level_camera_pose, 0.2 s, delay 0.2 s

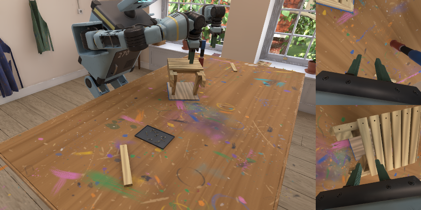R 188 337 1086, 1 98 18, -2 -18 98, 38. L 383 330 1400, 0 100 0, -1 0 100, 38. Base. Camera 563, 1 50 86, 100 -2 0
R547584522501598518498482598038 L596582600500600500499500600038 B500500500

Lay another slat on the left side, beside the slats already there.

R536587504501599516479484597052
